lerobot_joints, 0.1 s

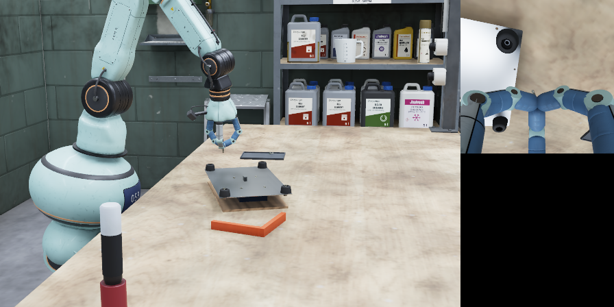R joints 10 1 130 20 40 -117, 318 -9 859, 1 18 -98, -3 98 18, 0, tips 0 -8 133, 7 3 132, -7 4 132. Torso joints 155. Base. Camera 684 -1849 1244, -18 96 -21, 98 18 -1
{"j1.pos": 10.0, "j2.pos": 1.3, "j3.pos": 130.4, "j4.pos": 20.5, "j5.pos": 39.9, "j6.pos": -117.2, "grip.pos": 0, "thumb_x.pos": 0.0, "thumb_y.pos": -7.7, "thumb_z.pos": 132.9, "index_x.pos": 7.5, "index_y.pos": 3.5, "index_z.pos": 132.0, "middle_x.pos": -7.2, "middle_y.pos": 3.6, "middle_z.pos": 131.9, "t1.pos": 155.0, "forward.pos": 0.0, "left.pos": 0.0, "turn_left.pos": 0.0}

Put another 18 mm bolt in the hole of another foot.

{"j1.pos": 20.5, "j2.pos": 3.1, "j3.pos": 131.6, "j4.pos": 29.2, "j5.pos": 44.2, "j6.pos": -133.5, "grip.pos": 0, "thumb_x.pos": 0.0, "thumb_y.pos": -6.8, "thumb_z.pos": 132.5, "index_x.pos": 5.6, "index_y.pos": 2.5, "index_z.pos": 130.3, "middle_x.pos": -6.0, "middle_y.pos": 2.6, "middle_z.pos": 130.9, "t1.pos": 155.0, "forward.pos": 0.0, "left.pos": -0.1, "turn_left.pos": 0.0}
